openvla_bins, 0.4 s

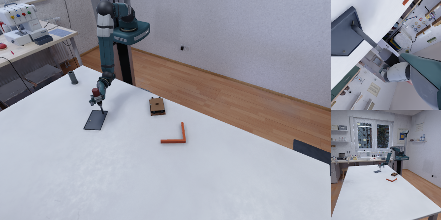R -417 -44 934, -71 50 -50, 70 47 -53, 0, tips 35 65 102, 20 40 65, 5 40 64. Base. Camera 780, 2 -70 -71

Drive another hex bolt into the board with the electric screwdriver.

134 120 136 127 127 126 0 128 128 128 128 128 128 128 128 128 128 128 128
